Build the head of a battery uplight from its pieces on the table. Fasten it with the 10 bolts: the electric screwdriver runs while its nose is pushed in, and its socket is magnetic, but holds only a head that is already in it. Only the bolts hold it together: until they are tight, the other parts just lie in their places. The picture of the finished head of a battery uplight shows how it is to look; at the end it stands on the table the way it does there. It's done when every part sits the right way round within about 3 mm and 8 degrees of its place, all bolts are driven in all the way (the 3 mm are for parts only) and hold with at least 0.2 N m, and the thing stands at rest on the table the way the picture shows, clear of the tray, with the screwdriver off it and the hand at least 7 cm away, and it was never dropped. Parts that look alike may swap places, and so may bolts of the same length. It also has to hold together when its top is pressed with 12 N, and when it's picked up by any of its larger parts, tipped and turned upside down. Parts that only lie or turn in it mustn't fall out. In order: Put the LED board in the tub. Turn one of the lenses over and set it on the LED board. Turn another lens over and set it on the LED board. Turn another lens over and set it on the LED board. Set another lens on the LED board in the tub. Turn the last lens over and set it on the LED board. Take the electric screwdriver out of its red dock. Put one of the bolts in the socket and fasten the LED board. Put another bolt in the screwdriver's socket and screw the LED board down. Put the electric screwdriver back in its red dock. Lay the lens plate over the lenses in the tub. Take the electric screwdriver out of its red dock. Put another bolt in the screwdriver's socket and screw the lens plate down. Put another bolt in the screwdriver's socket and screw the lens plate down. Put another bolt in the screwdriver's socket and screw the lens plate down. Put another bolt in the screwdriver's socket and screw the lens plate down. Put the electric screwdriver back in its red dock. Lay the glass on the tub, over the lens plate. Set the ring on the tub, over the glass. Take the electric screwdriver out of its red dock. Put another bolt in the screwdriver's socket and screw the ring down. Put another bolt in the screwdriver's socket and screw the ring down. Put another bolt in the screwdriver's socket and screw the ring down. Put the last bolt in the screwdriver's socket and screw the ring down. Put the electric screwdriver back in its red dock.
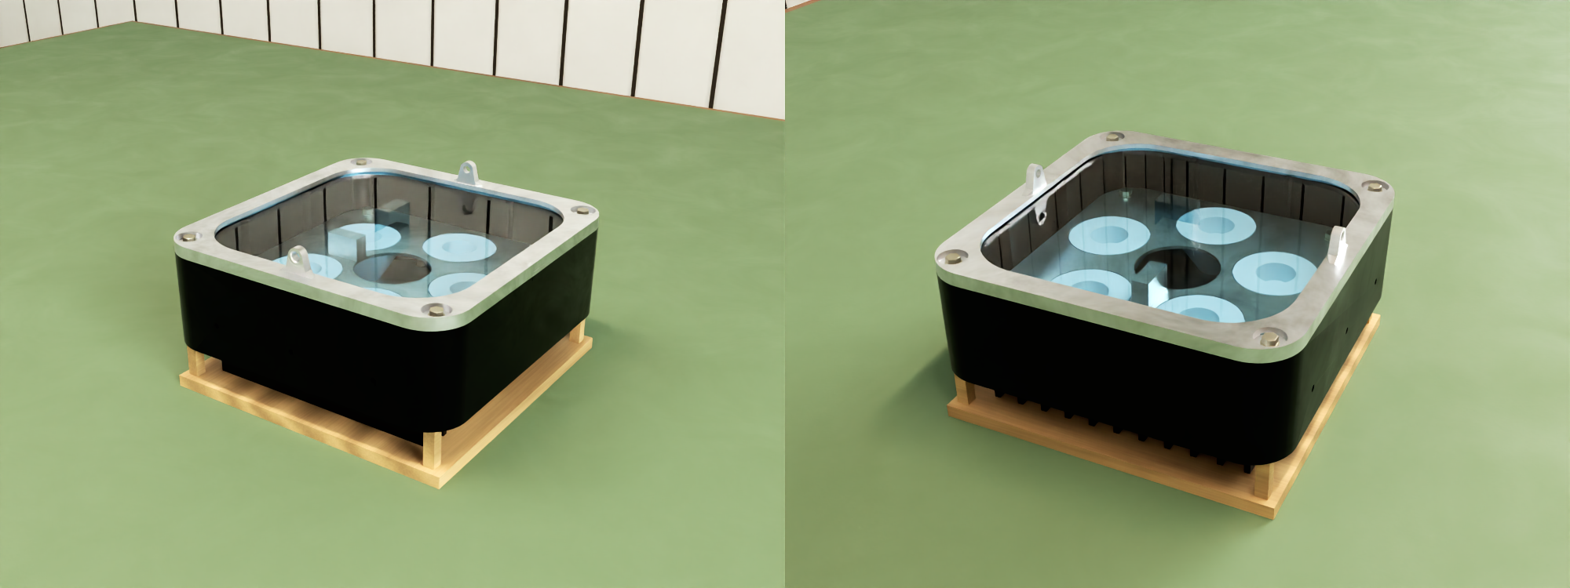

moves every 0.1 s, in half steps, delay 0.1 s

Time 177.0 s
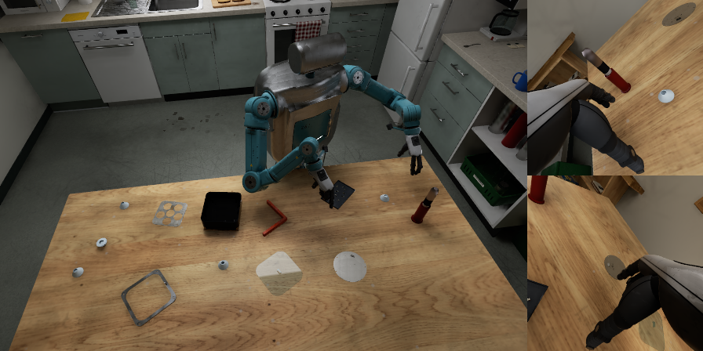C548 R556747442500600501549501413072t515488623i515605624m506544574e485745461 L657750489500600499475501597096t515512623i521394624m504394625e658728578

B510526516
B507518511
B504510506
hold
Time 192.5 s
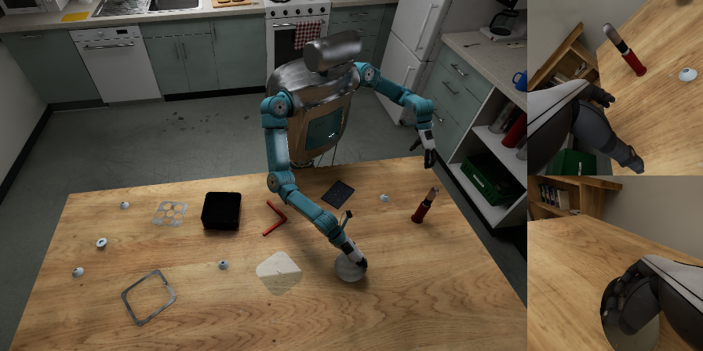C548 R584772386550584520537500407003t518534606i518560607m506544569e511742458 L671750496500600499470501596096t515512623i521394624m504394625e671728587

R481480493514500470500
R479478493511500472500i500496498
R479478493511500472500t500504498
R479478493511500474500m500500499
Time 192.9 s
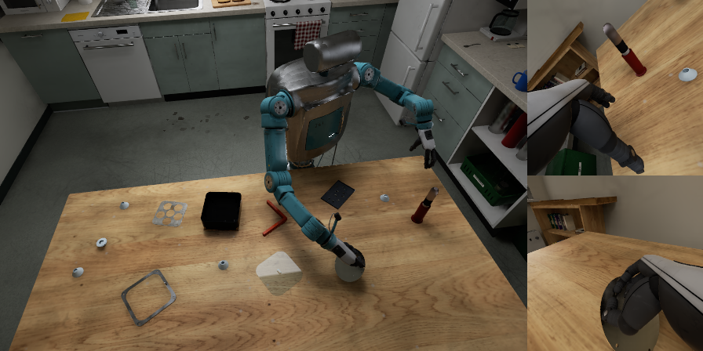C548 R581767385567570527537500407003t518534606i519560607m506544569e508743458 L671750496500600499470501596096t515512623i521394624m504394625e671728587

R483474494508500477500t501505498i501495498
R487466495507500481500i501495497m500500498
R493458496505500489500t500506497i501494497
R499448498503500495500t500507497m500500498
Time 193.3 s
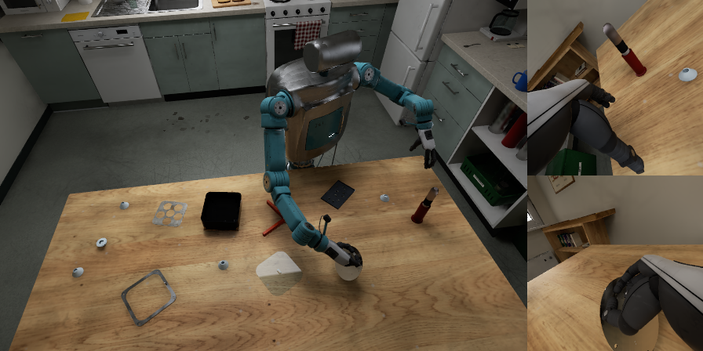C548 R578761384578555531537499407003t518534606i518560607m506544568e506742458 L671750496500600499470501596096t515512623i521394624m504394625e671728587

R502442500i501493497
R502440500t501508496i501493496m500500498
R500444500i502492496
R500452502t502509495i502491495
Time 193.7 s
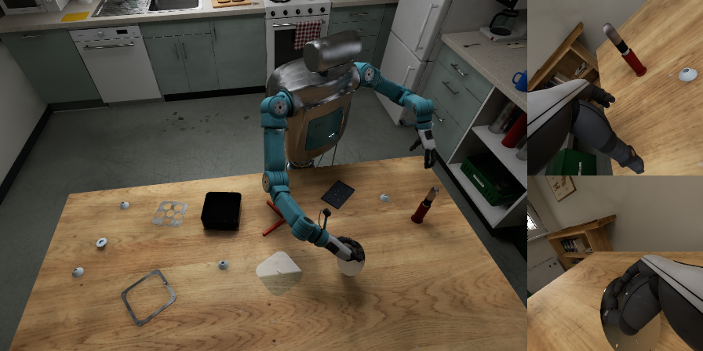C548 R578748383579552532537500407002t517535606i518560607m506544566e505740456 L671750496500600499470501596096t515512623i521394624m504394625e671728587

R500464502t502510495m500501499
R500474500i501491495m500501498
R500486500
hold
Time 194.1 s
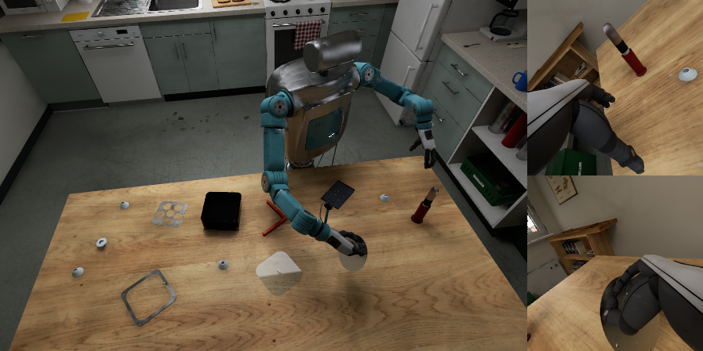C548 R578740384579552532537500407003t518535606i519559607m506545564e505738454 L671750496500600499470501596096t515512623i521394624m504394625e671728587

hold
hold
hold
hold
hold
hold
hold
hold
hold
hold
hold
hold
hold
hold
hold
hold
hold
Rt501510495
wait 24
B498499498
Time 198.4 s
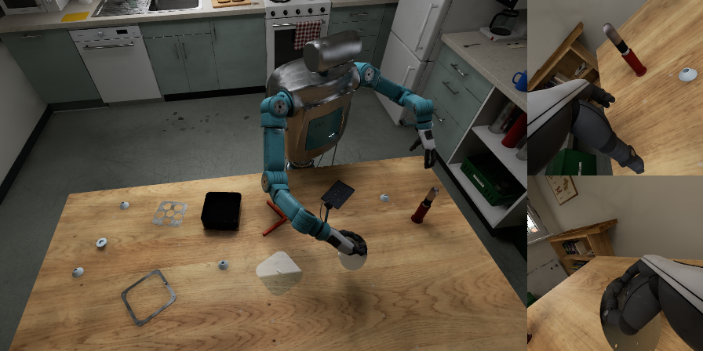C548 R578740384579552532537500407003t517535607i518559607m506545563e505738454 L671750496500600499470501596096t515512623i521394624m504394625e671728587

B490496488
B478492473
B466488457
B456485445
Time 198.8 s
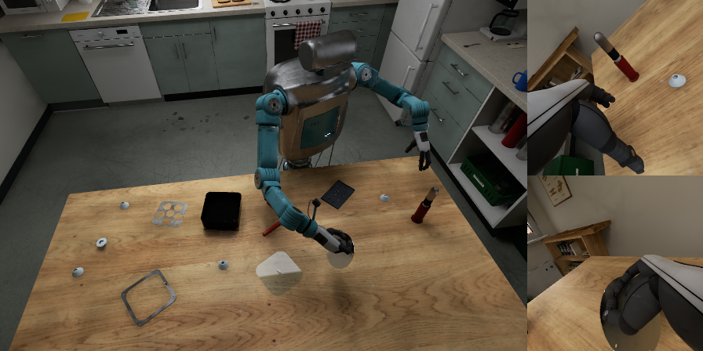C548 R562740386581553527532500405003t517535607i518559607m506545563e497738459 L662750493500600500476500597096t515512623i521394624m504394625e668728585

B449483437
B445482434
B445482433
B449483437
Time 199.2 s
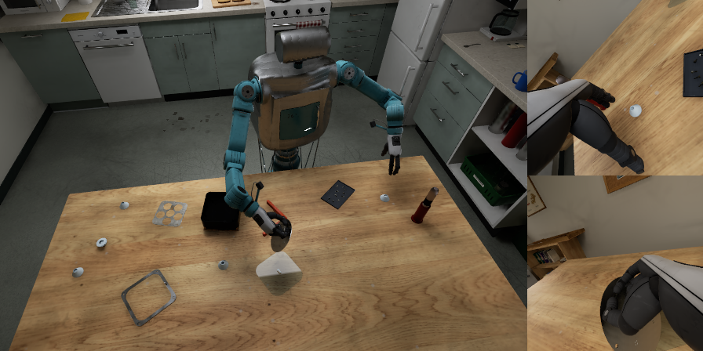C548 R509740403585552511513500401003t517535607i518559607m506545563e461738485 L628750488500600500496500600096t515512623i521394624m504394625e653728577

B456485445
B465488456
B476491470
B489496486
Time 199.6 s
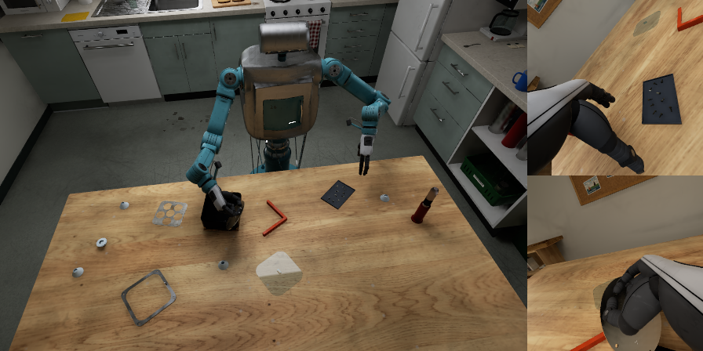C548 R470739424585552497497500400003t517535607i518559607m506545563e433738515 L601750489500600499512501599096t515512623i521394624m504394625e639728572

hold
hold
hold
hold
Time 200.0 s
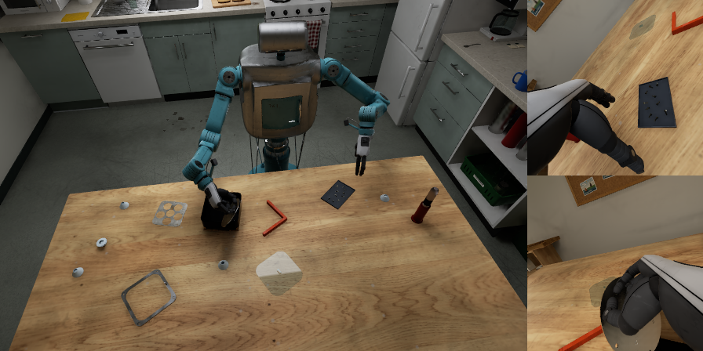C548 R468740425585552496496500400003t517535607i518559607m506545563e430738520 L599750489500600499513501599096t515512623i521394624m504394625e637728572

hold
hold
hold
hold
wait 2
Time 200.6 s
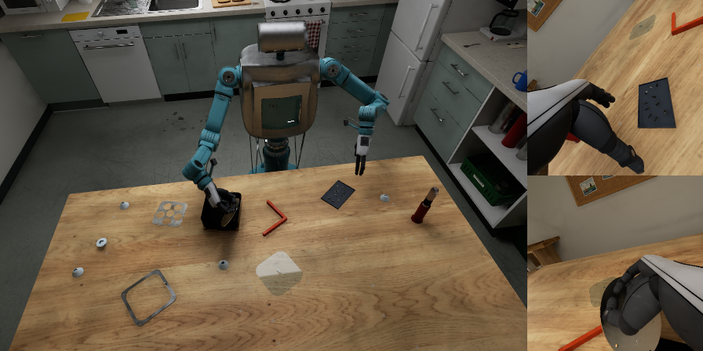C548 R467740426585552496495500400003t517535607i518559607m506545563e430738520 L599750489500600499513501599096t515512623i521394624m504394625e637728572

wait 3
R498500501
R497500505502500500500
R491500512
R482500520504498499500
R474498530509498498500
